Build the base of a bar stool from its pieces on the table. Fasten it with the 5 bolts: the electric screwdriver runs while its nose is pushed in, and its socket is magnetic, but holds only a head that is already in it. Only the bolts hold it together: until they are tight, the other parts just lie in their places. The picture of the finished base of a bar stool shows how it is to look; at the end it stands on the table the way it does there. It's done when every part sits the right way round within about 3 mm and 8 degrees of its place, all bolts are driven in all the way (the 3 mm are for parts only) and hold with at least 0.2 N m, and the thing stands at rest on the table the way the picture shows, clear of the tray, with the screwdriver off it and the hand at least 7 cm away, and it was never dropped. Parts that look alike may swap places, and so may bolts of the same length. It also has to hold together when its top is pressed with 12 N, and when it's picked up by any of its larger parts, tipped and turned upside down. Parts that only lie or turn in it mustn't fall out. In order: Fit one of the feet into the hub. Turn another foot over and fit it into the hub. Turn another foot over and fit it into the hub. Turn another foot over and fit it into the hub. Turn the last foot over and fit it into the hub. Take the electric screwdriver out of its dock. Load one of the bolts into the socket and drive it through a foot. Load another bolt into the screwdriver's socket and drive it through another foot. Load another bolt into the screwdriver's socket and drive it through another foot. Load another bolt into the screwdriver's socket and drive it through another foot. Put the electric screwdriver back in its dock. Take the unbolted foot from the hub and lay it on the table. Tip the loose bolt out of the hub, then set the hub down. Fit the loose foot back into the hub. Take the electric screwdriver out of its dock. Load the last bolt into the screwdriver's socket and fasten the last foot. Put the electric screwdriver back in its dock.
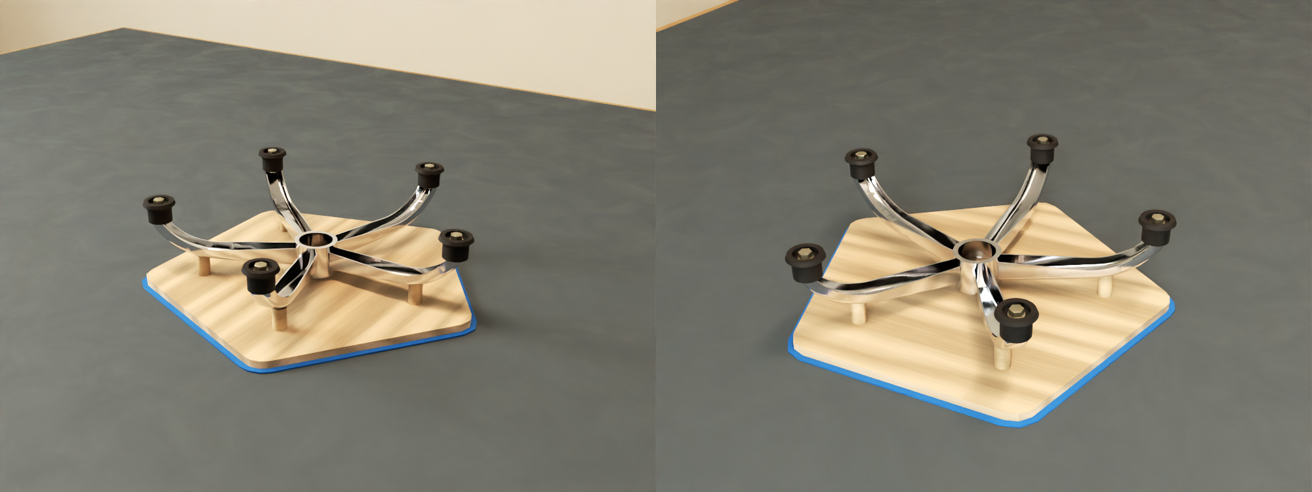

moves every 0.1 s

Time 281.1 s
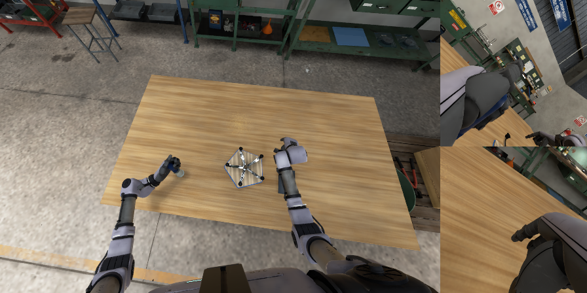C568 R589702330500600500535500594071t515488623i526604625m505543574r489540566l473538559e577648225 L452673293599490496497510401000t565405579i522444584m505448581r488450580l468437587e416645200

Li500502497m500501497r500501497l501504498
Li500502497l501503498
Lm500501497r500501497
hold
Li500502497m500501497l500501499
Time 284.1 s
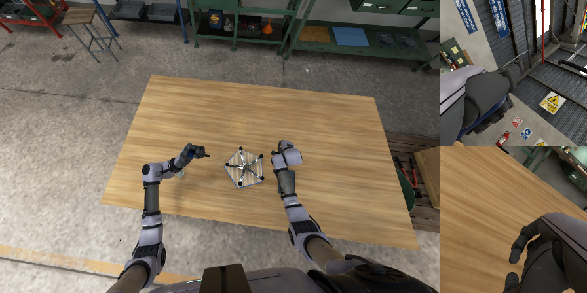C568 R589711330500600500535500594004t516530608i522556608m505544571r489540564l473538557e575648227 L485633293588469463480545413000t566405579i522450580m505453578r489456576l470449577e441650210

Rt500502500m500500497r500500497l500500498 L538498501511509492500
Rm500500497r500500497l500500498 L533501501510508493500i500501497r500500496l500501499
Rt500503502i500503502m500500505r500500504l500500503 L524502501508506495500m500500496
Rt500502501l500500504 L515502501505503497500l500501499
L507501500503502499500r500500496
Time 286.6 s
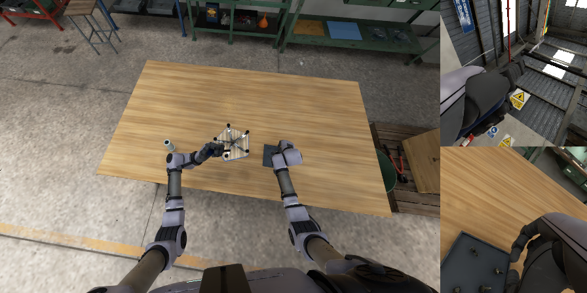C569 R590714326500600500536500593002t516534608i522558609m505543574r489540566l473538559e575651223 L501636289577465447475561425000t566406579i522453578m505456576r489460574l471453574e456651219

Lm500500495
Lr500500496
hold
hold
Lr500499495
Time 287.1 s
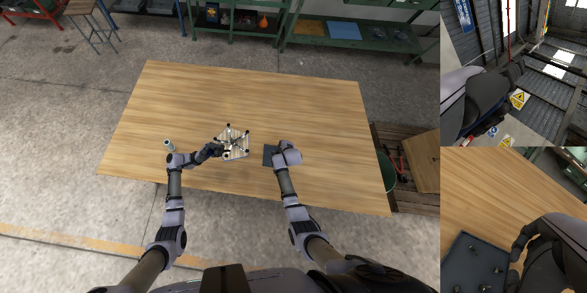C569 R590714326500600500536500593002t516534608i522558609m505543574r489540566l473538559e575651223 L501636289577465447475561425000t566406579i522454578m505457576r489461573l471453574e456651219

hold
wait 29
R500502501500499500500
R500504501
R501504502500498500500
R500505502500498500500
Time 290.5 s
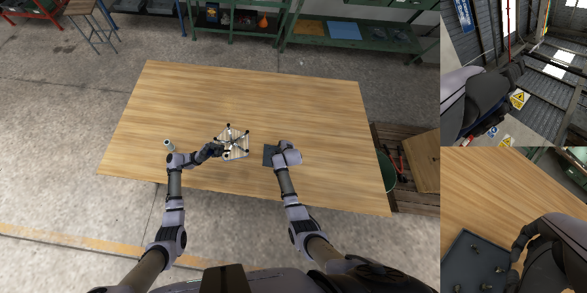C569 R590716326500600500534500594002t516534608i522558609m505543574r489540566l473538559e575651224 L501636289577465447475561425000t566406579i522454578m505457576r489461573l471453574e456651219

R500505502500498500500
R499506501500498500500
R500506502
R500506502500498500500
R499505502500498500500
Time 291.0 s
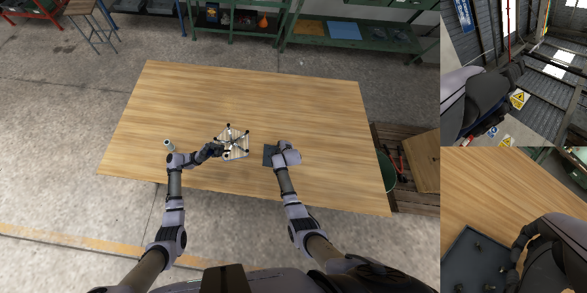C569 R590719327500600500531500595002t516534608i522558609m505543574r489540566l473538559e574651225 L501636289577465447475561425000t566406579i522454578m505457576r489461573l471453574e456651219

R499506501500498500500
R500506500
R501505500
R501504500
R500504501
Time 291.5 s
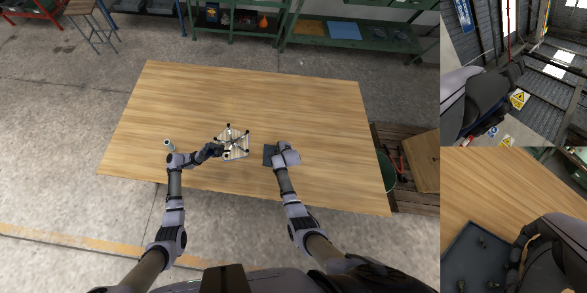C569 R590722327500600500529500596002t516534608i522558609m505543574r489540566l473538559e574651226 L501636289577465447475561425000t566406579i522454578m505457576r489461573l471453574e456651219

R499504501
R499504501
hold
R500502500
R500502500
R500500500t500503500i500497500
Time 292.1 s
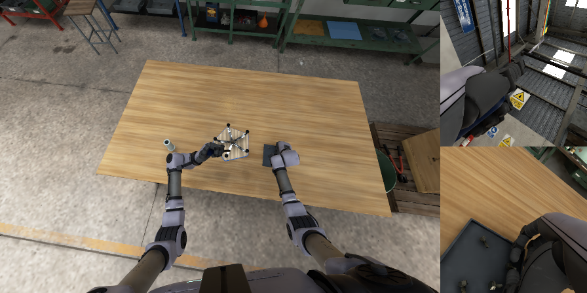C569 R590723327500600500529500596001t516534608i522558609m505543574r489540566l473538559e573651227 L501636289577465447475561425000t566406579i522454578m505457576r489461573l471453574e456651219

Rt500505500i500496500
Ri500495500
Rt500504500i500495500
Rt500503500i500495500
Rt500498500i500500501
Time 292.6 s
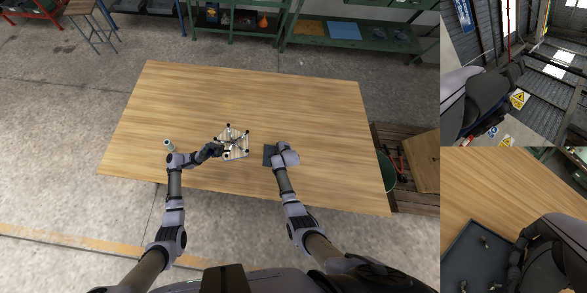C569 R590723327500600500529500596000t516539608i521552610m505543574r489540566l473538559e573651227 L501636289577465447475561425000t566406579i522454578m505457576r489461573l471453574e456651219

Rt500501499i500498498m500500499r500500499
Rt501503498i500497497m500500497r500500497l500500498
hold
Rt501504498i500496498m500500497r500500497l500500497
Rt501505498i500495497m500500497r500500497
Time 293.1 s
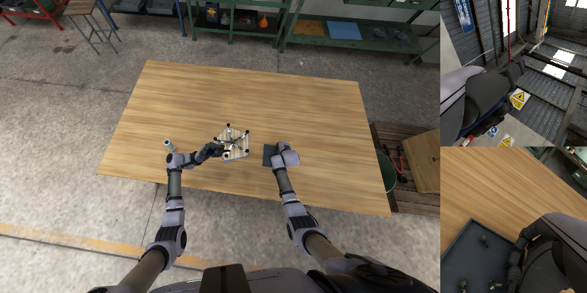C569 R590723327500600500529500596000t516539608i521552609m505543571r489540563l473538557e573651227 L501636289577465447475561425000t566406579i522454578m505457576r489461573l471453574e456651219

Ri500494497m500500497l500500498
Rm500500497r500500497l500500498
Rm500500497l500500498
Rt501505498m500500497r500501497l500501498
Rm500500497l500501498
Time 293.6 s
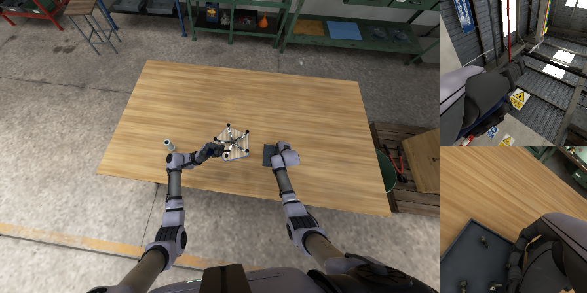C569 R590723327500600500529500596000t515540607i521551609m505543566r488541559l473538554e573651227 L501636289577465447475561425000t566406579i522454578m505457576r489461573l471453574e456651219

Rr500501498l500501498
Rm500501498r500501499
Rr500501499l500501499
Rr500501499l500501499
Rm500501499
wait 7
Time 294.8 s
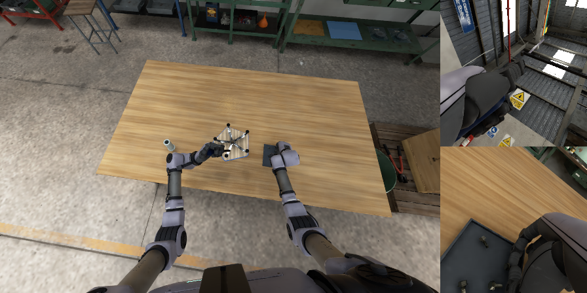C569 R590723327500600500529500596000t515540607i521551609m505545563r488543556l472540551e573651227 L501636289577465447475561425000t566406579i522454578m505457576r489461573l471453574e456651219

R500499500 L500501501
L499502502
R500496501i500494496 L499506505501500500500
R499492501 L498511509
R497487500500500501500t502505498 L498515513502499499500
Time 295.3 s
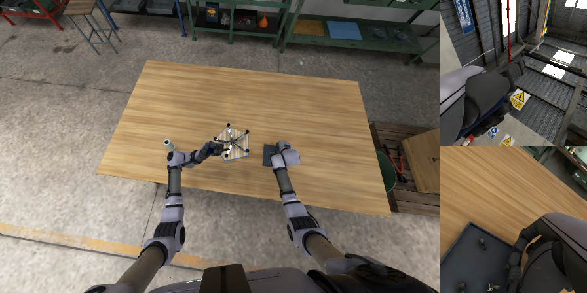C569 R590721327500600500529500596000t515540607i521551609m505545563r488543556l472540551e574651226 L501640292577465447476561425000t566406579i522454578m505457575r489461573l471453574e455650223

R494483500501500503500 L497517514
R488478499502499506500 L498517513
R482472500502499510500 L498515512502499500500
R475468500503499513500 L499510509
R470465500503498516500 L500505507
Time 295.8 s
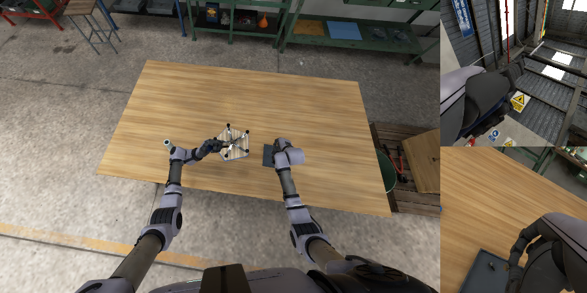C569 R580707327484599504528500596000t515540607i521551609m505545563r488543556l472540551e576651221 L500647298577465447478563426000t566406579i522454578m505457575r489461573l471453574e452646235

R465465500504498518500 L500502503
R464467501504498519500
R462472501504498519500 L500500500
R461476501504498519500
R461480500504498519500
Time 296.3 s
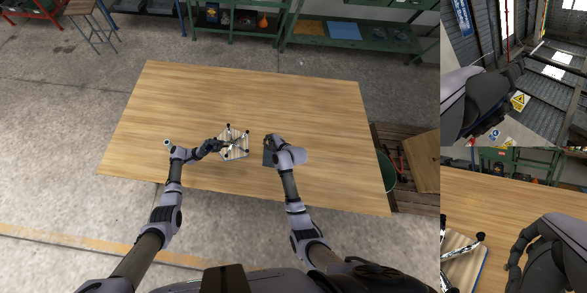C569 R559691328453588510524501597000t515540607i521551609m505545563r488543556l472540551e575652217 L500648298577465447478563426000t566406579i522454578m505457575r489461573l471453574e452645236

R462485500504498519500
R462491500504499519500
R464498500504499519500
R464505500505498519500
R463509499505498519500t502502499i500497497
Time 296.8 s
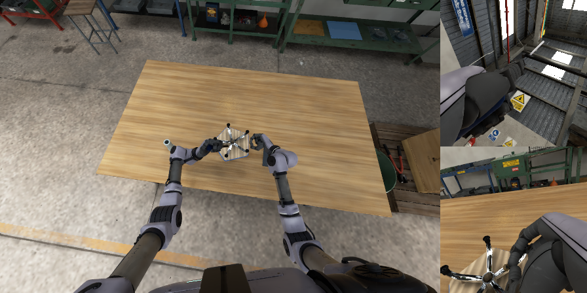C569 R539688328427566515521501598000t515540607i521551609m505545563r488543556l472540551e569653215 L500648298577465447478563426000t566406579i522454578m505457575r489461573l471453574e452645236

R462514500505499519500m500499502r500500502l500500501
R462519501504499518500i500497498m500499503r500499502l500499502
R464519500504498517500m500499503r500499503
R467515500504499515500
R474507498503500511500m500500501l500500501
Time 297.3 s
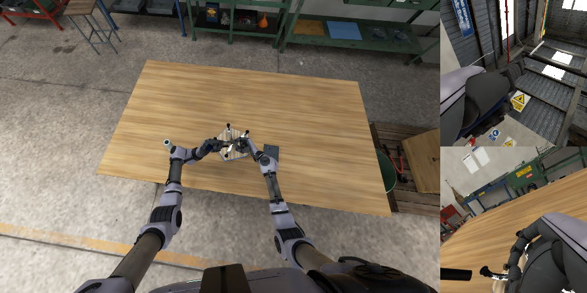C569 R519695328410540517519500598000t515540607i521551609m505544566r488542559l473539553e562653217 L500648298577465447478563426000t566406579i522454578m505457575r489461573l471453574e452645236

R480499496502499507500m500500501
R488496495
R494497497500500501500
R498498498
hold
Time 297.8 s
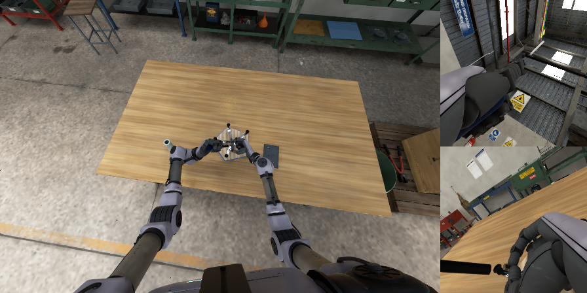C569 R514694326408536517518500598000t515540607i521551609m505544567r488542559l473539554e558653216 L500648298577465447478563426000t566406579i522454578m505457575r489461573l471453574e452645236

R500500500
hold
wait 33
R500499500498496499500
R499499501496492497500
R499498502494489494500
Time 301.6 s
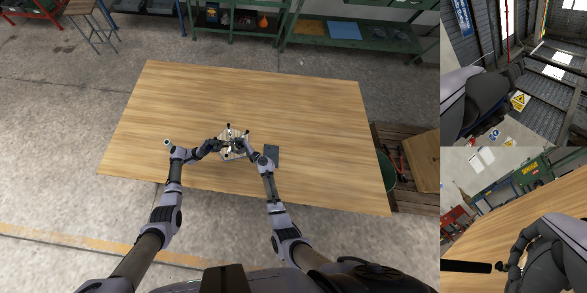C569 R514694326408538511513502599000t515540607i521551609m505544567r488542559l473539554e559653218 L500648298577465447478563426000t566406579i522454578m505457575r489461573l471453574e452645236

R498498502493486493500
R498499501492485493500
R498500501492485492500t502504499i500496497
R498499501492485492500i500495497m500500499r500500499l500500499
R497499501492485493500t502505498i500494496m500500498r500501498l500501498
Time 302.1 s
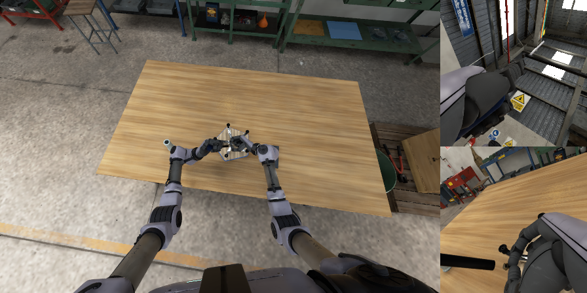C569 R513694325415550482488516598000t516540608i521551609m505544567r488542559l473539553e559652230 L500648298577465447478563426000t566406579i522454578m505457575r489461573l471453574e452645236

R497499502492484493500m500500497
R498499502492484492500m500501498r500501498
R497499502492484492500
R497500502492485493500m500501499
R497500502492485493500l500500499
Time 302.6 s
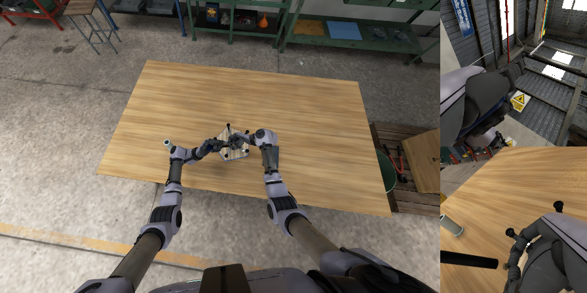C569 R513694324431554452465533588000t516540608i521551609m505545564r488543556l472540552e556647246 L500648298577465447478563426000t566406579i522454578m505457575r489461573l471453574e452645236

R497499501492485492500
R496499501493486493500
R496499500494488494500
R497498500496492496500
R498497500
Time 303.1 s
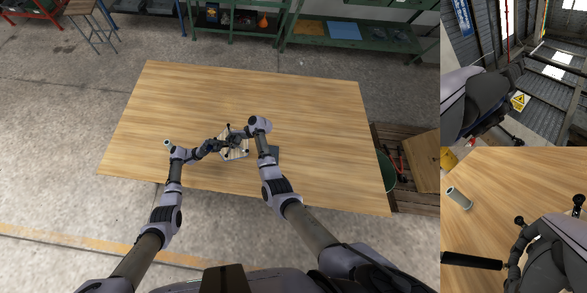C569 R512694324450554432451547573000t516540608i521551609m505545563r488543556l472540551e550639260 L500648299577465447478563426000t566406579i522454578m505457575r489461573l471453574e452645236

R499498500500499499500
hold
R499500500
hold
hold
hold
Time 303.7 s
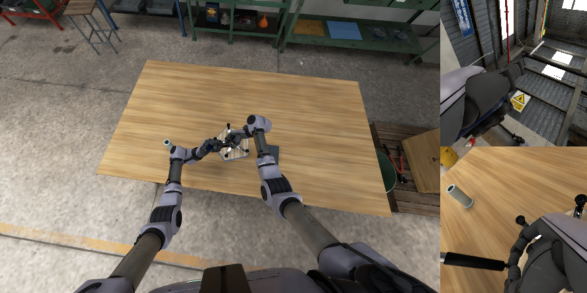C569 R511693324451554432451548573000t516540608i521551609m505545563r488543556l472540551e550639260 L500648298577465447478563426000t566406579i522454578m505457575r489461573l471453574e452645236

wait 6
Rt501505498
hold
hold
hold
R501498501
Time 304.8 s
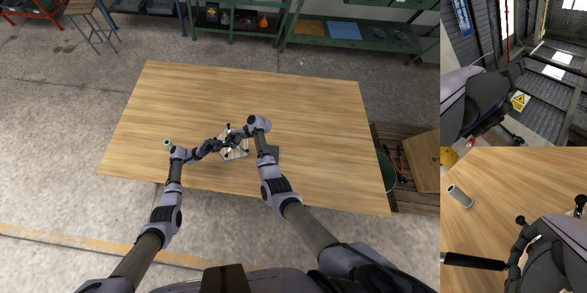C569 R511693324451554432451548573000t516540608i521551609m505545563r488543556l472540551e550639260 L500648298577465447478563426000t566406579i522454578m505457575r489461573l471453574e452645236

R502498501
R501498501
R500499500
R499499499
R500499499
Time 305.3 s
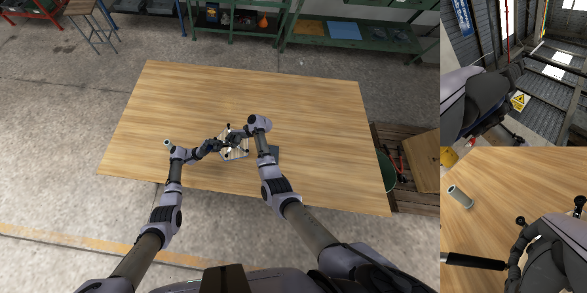C569 R511692324451554432451548573000t516540608i521551609m505545563r488543556l472540551e550639260 L500648298577465447478563426000t566406579i522454578m505457575r489461573l471453574e452645236

R500499499
R499499500
R499499499
hold
R500499500
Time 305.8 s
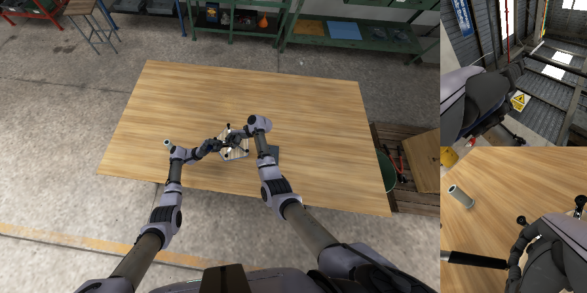C569 R511692323451554432451548573000t515540608i521551609m505545563r488543556l472540551e550639259 L500648298578465447478563426000t566406579i522454578m505457575r489461573l471453574e452645236

R500499501
hold
R500500501501502501500t502502499i500496498m500499501l500500501
R500500500504507503500m500499502r500499502l500499502
R500500498507512505500m500499503
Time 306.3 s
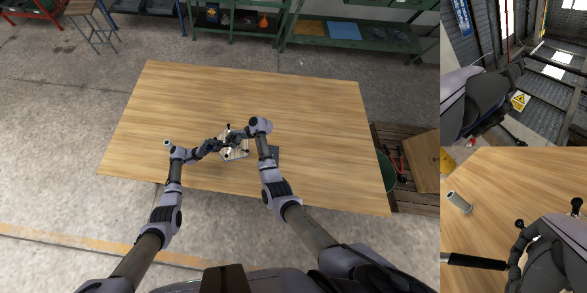C569 R511692324445555437455543578000t515540608i521551609m505544565r488542557l472539552e551641257 L500648299578465447478563426000t566406579i522454577m505457575r489461573l471453574e452645236

R501500497508514506500t502503499r500499502l500499502
R501500498508514507500t502504498i500496497l500500501
R501500499509514507500
R500500498509514507500t502503499
R500500498508514506500i500496498
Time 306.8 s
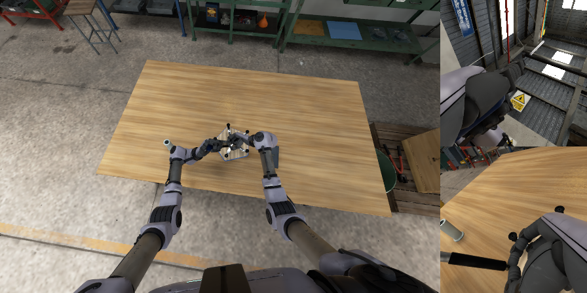C569 R511692324426556463473526593000t516540608i521551609m505544566r488542559l473539553e555649240 L500648298578465447478563426000t566406579i522454577m505457575r489461573l471453574e452645236

R499500498508514507500r500500501
R499501498508514507500t501503499m500500501
R500501498509514507500
R500501497508514506500
R500501498508514506500
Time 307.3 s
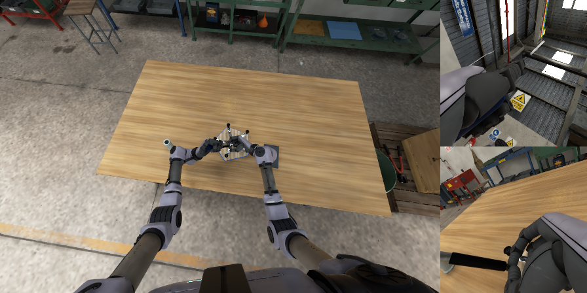C569 R511692324414550491495510599000t516540608i521551610m505544567r488542559l473539553e556652225 L500648298578465447478563426000t566406579i522454577m505457575r489461573l471453574e452645236

R500500498509514507500
R500500498509514507500i500496497
R499500498508514506500t501504498
R498500499507512505500i500495497
R498499499504507503500
